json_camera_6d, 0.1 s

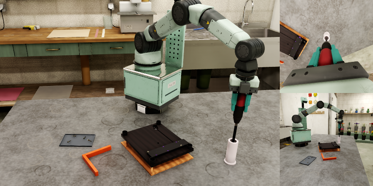R 373 53 1014, 0 90 43, 97 10 -20, 34. Camera 712, 0 -92 -40
{"arm": {"position": [0.373, 0.053, 1.014], "rotation": [0.224, -0.421, 0.879, 0.975, 0.096, -0.202], "gripper": 0.034}}

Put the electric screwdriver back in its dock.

{"arm": {"position": [0.373, 0.089, 1.031], "rotation": [0.224, -0.421, 0.879, 0.975, 0.095, -0.203], "gripper": 0.000}}
